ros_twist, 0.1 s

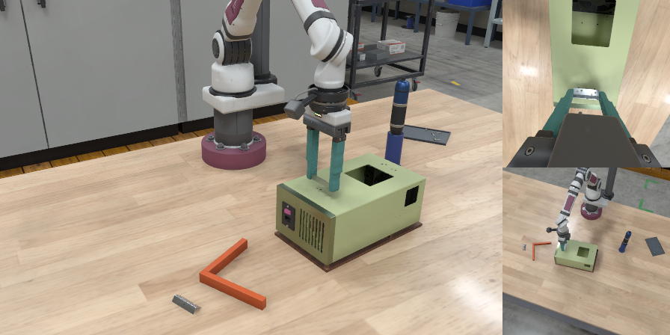R 444 -48 145, 0 0 -100, 100 10 0, 49. Camera 1120 -579 583, -78 44 -44, 49 87 0

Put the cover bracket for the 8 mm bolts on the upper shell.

twist: {linear: {x: 0.000, y: 0.000, z: 0.000}, angular: {x: 0.00, y: 0.00, z: 0.00}}
gripper: {position: 0.041}
